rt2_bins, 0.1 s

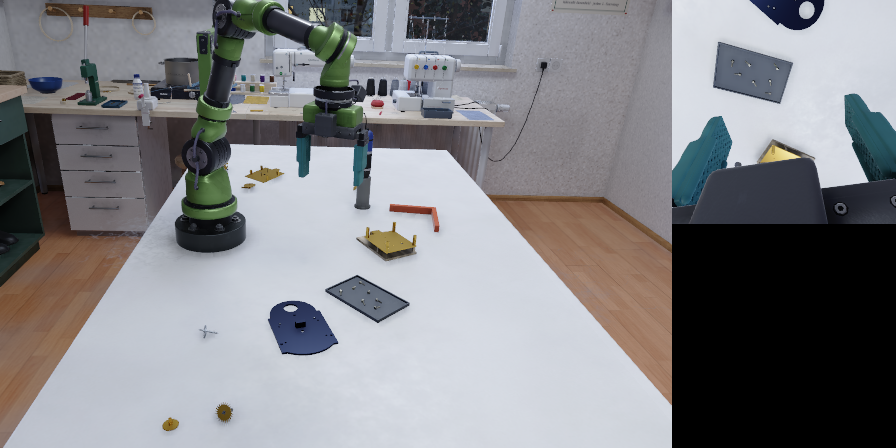R 273 -290 271, 0 0 -100, -92 39 0, 94. Camera 222 -1189 571, 7 91 -41, 100 -5 4

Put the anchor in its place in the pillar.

0 120 116 138 128 128 116 0
